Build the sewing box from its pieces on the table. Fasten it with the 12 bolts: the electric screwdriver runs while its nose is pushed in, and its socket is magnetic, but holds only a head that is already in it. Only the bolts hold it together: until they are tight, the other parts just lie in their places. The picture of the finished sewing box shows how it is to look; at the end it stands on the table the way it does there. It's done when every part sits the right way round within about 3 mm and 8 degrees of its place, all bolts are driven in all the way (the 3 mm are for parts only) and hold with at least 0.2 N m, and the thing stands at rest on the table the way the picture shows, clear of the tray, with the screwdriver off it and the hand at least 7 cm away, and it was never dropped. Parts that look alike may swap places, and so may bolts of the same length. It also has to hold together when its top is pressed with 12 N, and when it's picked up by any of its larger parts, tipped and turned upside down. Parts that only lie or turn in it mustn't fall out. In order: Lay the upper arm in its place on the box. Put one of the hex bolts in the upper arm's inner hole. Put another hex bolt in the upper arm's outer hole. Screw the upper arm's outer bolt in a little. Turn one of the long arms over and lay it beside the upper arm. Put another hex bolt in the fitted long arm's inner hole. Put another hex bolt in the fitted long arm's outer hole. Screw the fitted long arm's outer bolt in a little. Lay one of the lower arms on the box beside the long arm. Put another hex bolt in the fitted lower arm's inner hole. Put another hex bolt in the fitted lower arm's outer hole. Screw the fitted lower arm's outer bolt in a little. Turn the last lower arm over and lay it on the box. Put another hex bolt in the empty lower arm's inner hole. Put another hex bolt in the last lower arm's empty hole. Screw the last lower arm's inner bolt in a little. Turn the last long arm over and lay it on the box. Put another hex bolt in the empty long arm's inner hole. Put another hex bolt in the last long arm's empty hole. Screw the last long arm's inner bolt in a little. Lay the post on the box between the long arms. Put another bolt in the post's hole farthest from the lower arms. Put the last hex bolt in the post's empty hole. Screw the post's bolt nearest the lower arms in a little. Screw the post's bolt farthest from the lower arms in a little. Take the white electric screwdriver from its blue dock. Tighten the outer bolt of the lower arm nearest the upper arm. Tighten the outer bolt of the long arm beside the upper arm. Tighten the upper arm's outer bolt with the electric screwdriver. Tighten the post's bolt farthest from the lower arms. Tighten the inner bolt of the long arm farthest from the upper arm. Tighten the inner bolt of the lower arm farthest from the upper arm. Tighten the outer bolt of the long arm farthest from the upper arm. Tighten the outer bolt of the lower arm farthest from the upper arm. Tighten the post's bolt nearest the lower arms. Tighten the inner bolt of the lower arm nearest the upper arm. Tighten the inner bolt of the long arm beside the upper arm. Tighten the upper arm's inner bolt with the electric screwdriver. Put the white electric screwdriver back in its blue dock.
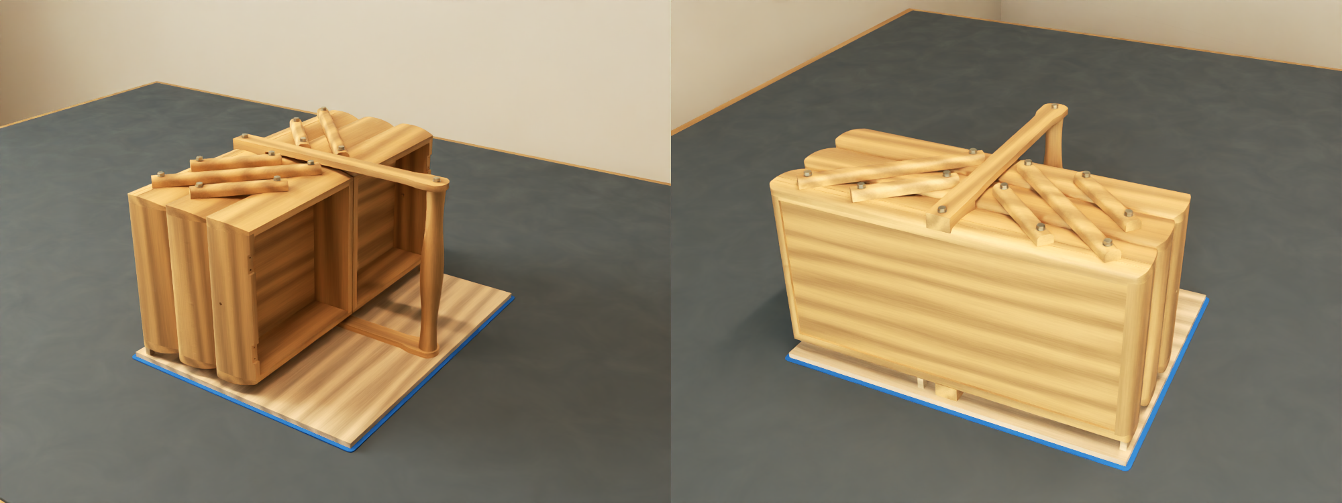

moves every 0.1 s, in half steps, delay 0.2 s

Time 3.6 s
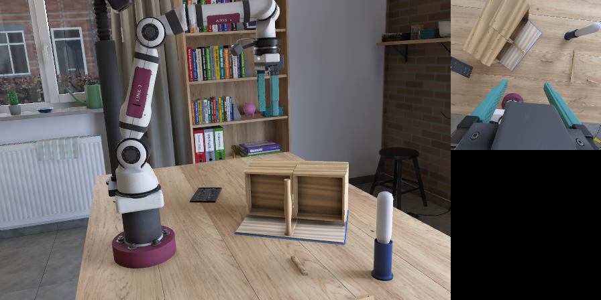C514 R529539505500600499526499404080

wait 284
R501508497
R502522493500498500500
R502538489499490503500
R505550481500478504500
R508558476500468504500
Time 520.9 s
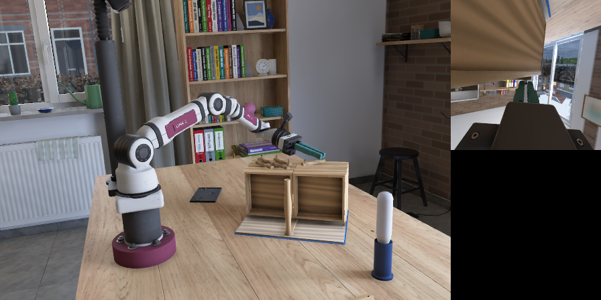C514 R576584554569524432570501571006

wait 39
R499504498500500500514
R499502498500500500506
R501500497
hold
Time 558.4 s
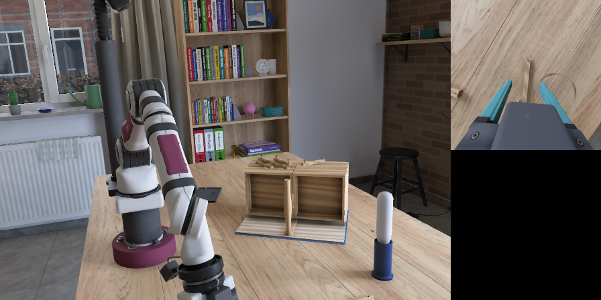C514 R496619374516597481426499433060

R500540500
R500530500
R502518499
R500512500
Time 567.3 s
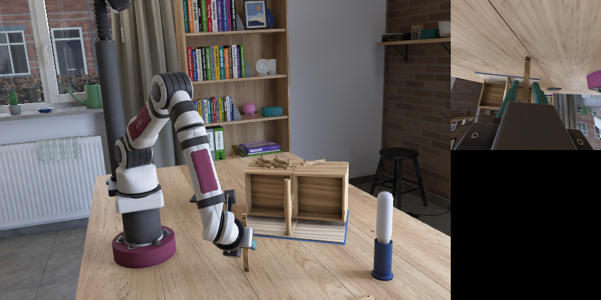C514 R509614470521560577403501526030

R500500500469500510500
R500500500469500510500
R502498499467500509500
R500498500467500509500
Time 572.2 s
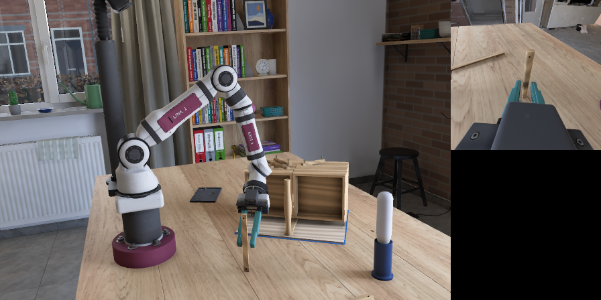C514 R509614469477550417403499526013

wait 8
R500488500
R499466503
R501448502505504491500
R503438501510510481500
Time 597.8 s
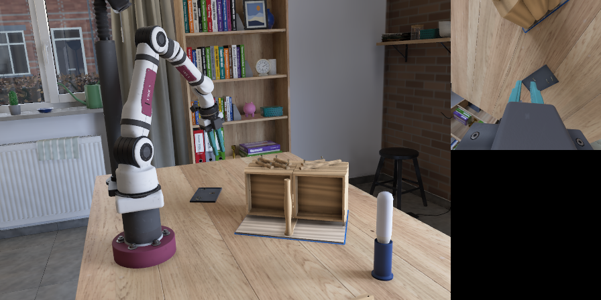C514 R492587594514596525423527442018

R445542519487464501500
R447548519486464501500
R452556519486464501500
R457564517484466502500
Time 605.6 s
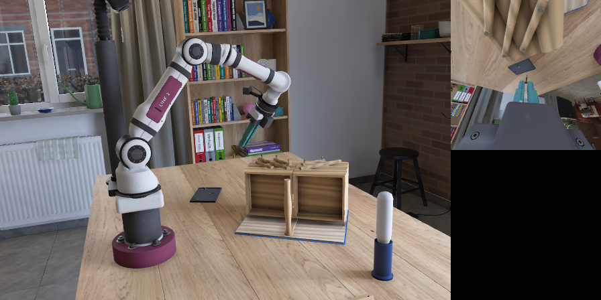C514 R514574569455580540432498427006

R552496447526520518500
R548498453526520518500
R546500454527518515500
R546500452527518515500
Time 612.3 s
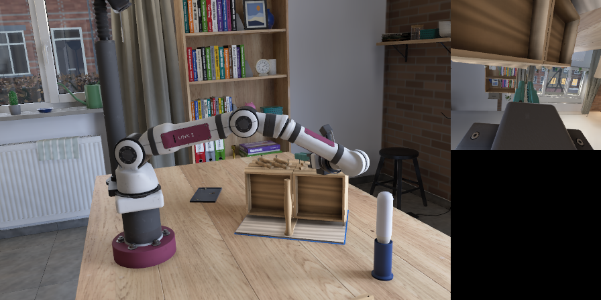C514 R555578539464514592407502463006

R504506500
R503504501
R503504501
R502506499
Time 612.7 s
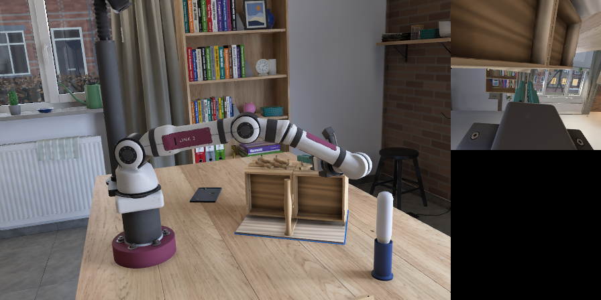C514 R556580539464514592407502464006

R502506499
R501506502
R501506502
hold
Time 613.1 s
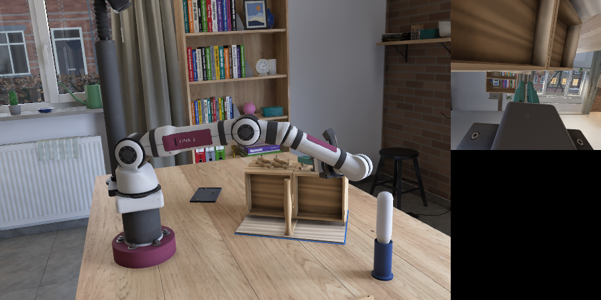C514 R557581539464514592407502464006

hold
hold
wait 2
R500504500
R500506500
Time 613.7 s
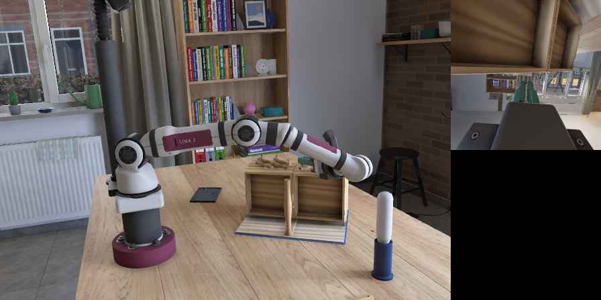C514 R557581539464514592407502464006

R500506500
R500506500
R498506501
R498504501
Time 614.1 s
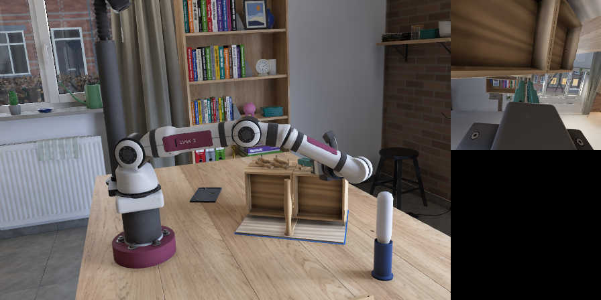C514 R557582539464514592407502464006

R503502501
hold
R500502500
R497502499
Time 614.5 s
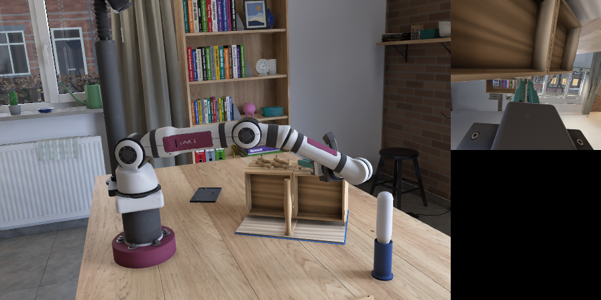C514 R557583539464514592407502464006

R498500501
R501500502
R503500501
R502500499
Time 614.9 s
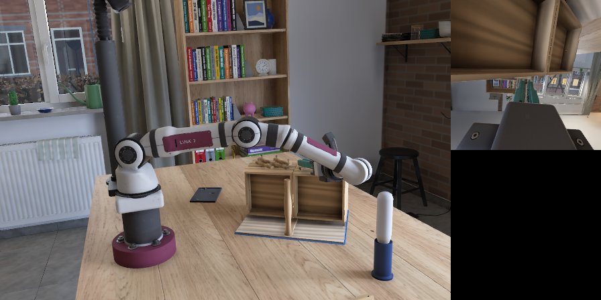C514 R557583539465514592407502464006

hold
R501500502
R500502500
hold
hold
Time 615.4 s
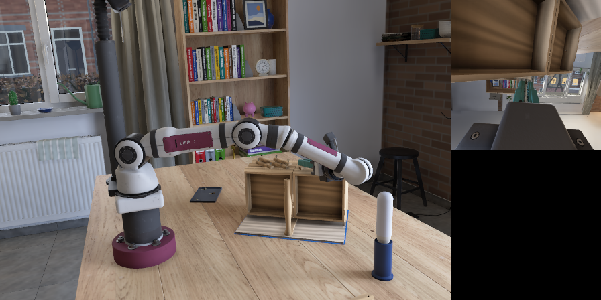C514 R557583539464514592407502464006

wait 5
R501500502
R501498502
R501500502
hold
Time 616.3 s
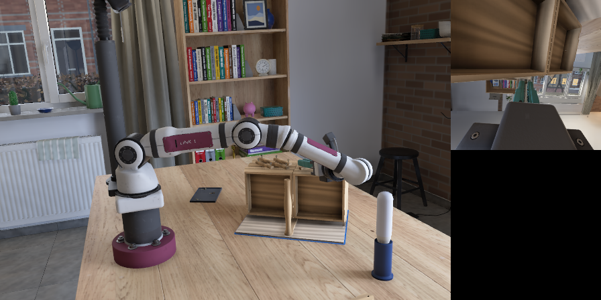C514 R557583539464514592407502464006

R499500503
hold
R499502498
R498502494
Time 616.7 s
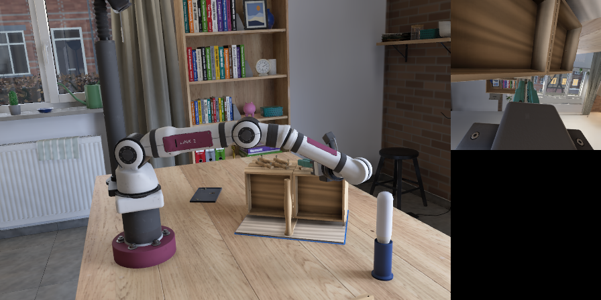C514 R557583540464514592407502464006

R497502497
R498502501
R503502501
R504502500
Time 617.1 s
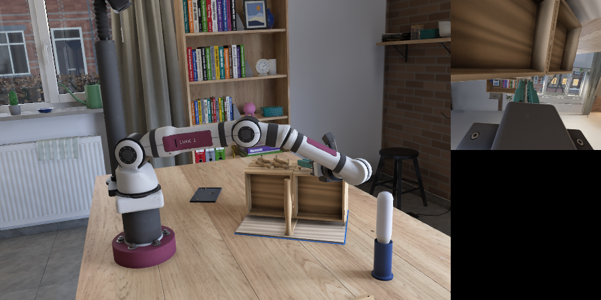C514 R556583539465514593407502464006

R502502499
R500502500
hold
hold
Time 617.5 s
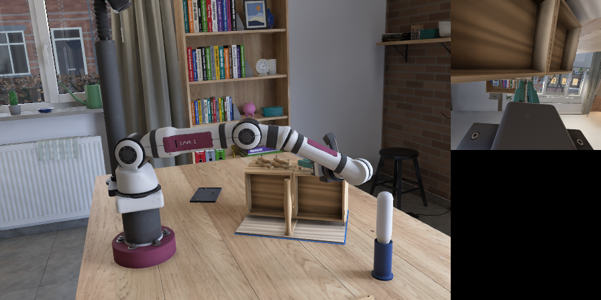C514 R557583539464514592407502464006

hold
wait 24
R502502499500500500515
R502500499500500500506
hold
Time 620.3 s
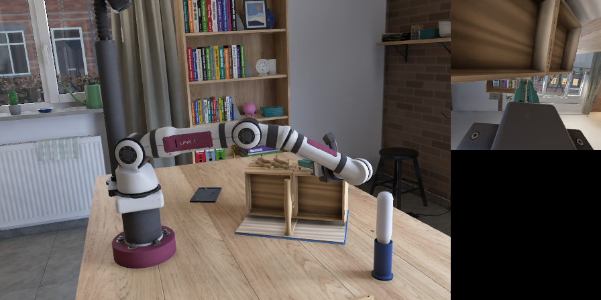C514 R557583539464514592407502464006

hold
R500498500
R500494500
R500490500
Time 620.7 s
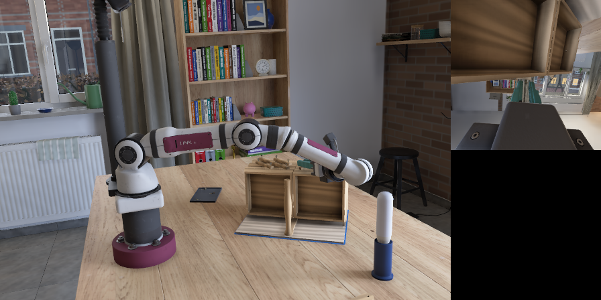C514 R557583539464514592407502464012

R500482500500500496500
R500472500498498490500
R499470503496496480500
R494476507495492472500
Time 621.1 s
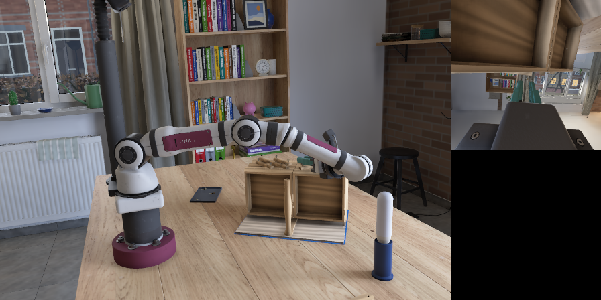C514 R557581539465514592407503464012

R489480511496488467500
R487482516497486465506
R486482520497484465500
R485484523497484465500
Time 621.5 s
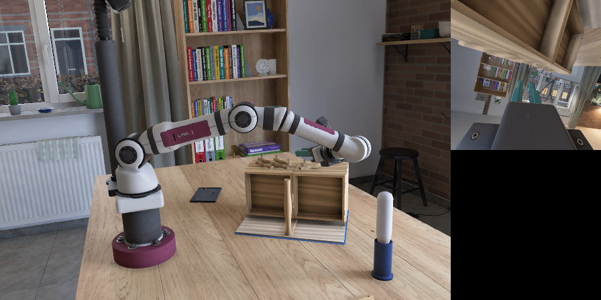C514 R556575541463525589412522457012

R482486524498482467500
R480488527496480467500
R480492525496480467500
R482496524498480468500
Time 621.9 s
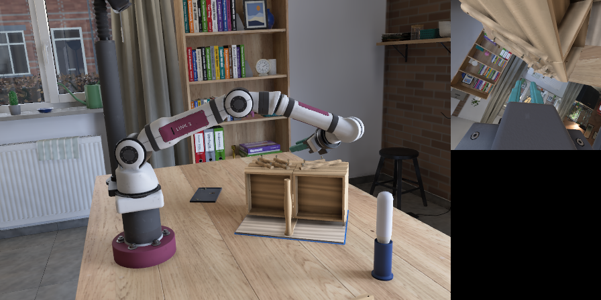C514 R553572545460535585424540448018

R482496524499478470500
R480494527499476470500
R479494530499476470500
R477496530499476470500
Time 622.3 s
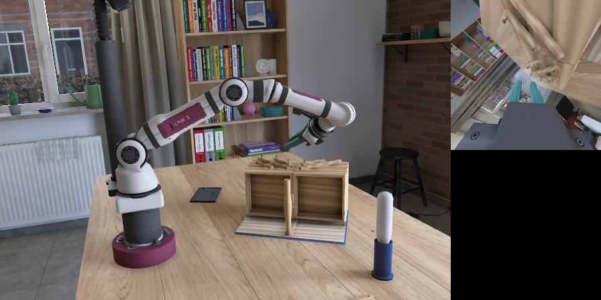C514 R548571551457547577447556436018

R475500529501476470500
R475500529502474471500
R477500528500474472500
R477502528500474472500
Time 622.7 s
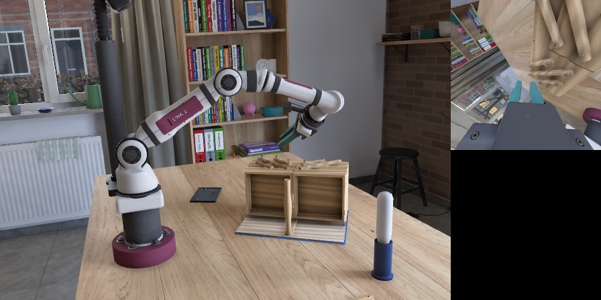C514 R543570558456557569473565429018

R475502529502472473500
R475502529503472475500
R475500529503472475500
R474498527503472475500
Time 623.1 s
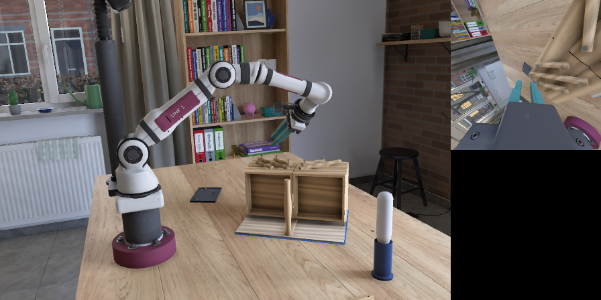C514 R538571563455564562497568427018

R474500527501470476500
R476502527501470476500
R476504527504470477500
R474504527504470477500
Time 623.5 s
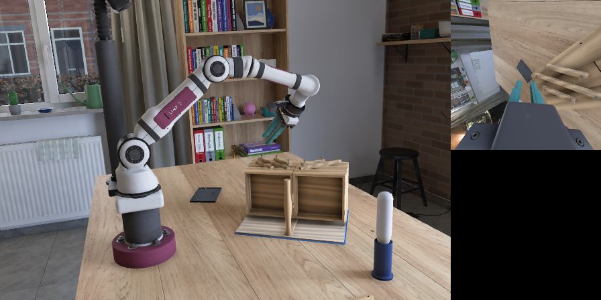C514 R532571570455573552529567432018

R475506529504470477500
R476506527505470479500
R476506527505468479500
R474506527505468479500
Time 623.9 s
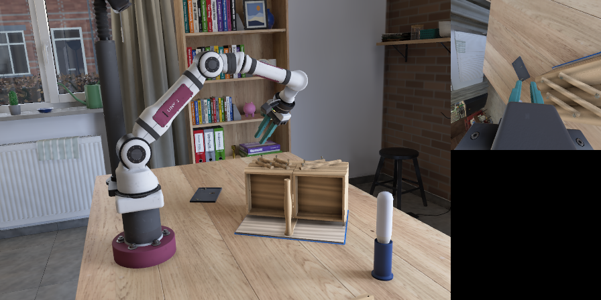C514 R527572576458579545554562443018

R472508528505468481500
R473510525505468481500
R473510525503468481500
R473510525503468481500
